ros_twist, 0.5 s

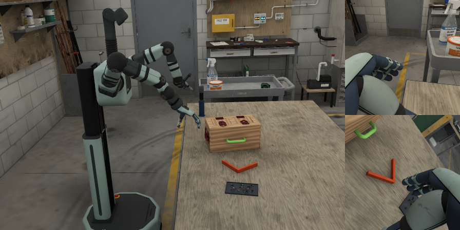R 482 -333 242, 0 0 -100, 100 0 0, 81, tips 13 -10 103, 18 89 104, 3 89 105, -11 90 102. L 471 517 199, 64 43 -64, 50 -86 -9, 81, tips 13 10 103, 18 -89 104, 3 -90 106, -11 -90 102. Base. Camera 528 -1941 892, -7 94 -34, 100 6 -5

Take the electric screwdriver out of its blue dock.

right_twist: {linear: {x: 0.000, y: 0.000, z: 0.000}, angular: {x: 0.00, y: 0.00, z: 0.00}}
right_gripper: {position: 0.081}
right_thumb: {thumb_x: 0.000, thumb_y: 0.000, thumb_z: 0.000}
right_index: {index_x: 0.000, index_y: 0.000, index_z: 0.000}
right_middle: {middle_x: 0.000, middle_y: 0.000, middle_z: 0.000}
right_ring: {ring_x: 0.000, ring_y: 0.000, ring_z: 0.000}
left_twist: {linear: {x: 0.042, y: 0.023, z: -0.005}, angular: {x: 0.21, y: -0.66, z: -1.05}}
left_gripper: {position: 0.081}
left_thumb: {thumb_x: 0.000, thumb_y: 0.000, thumb_z: 0.000}
left_index: {index_x: 0.000, index_y: 0.000, index_z: 0.000}
left_middle: {middle_x: 0.000, middle_y: 0.000, middle_z: 0.000}
left_ring: {ring_x: 0.000, ring_y: 0.000, ring_z: 0.000}
cmd_vel: {linear: {x: 0.000, y: 0.000}, angular: {z: 0.000}}
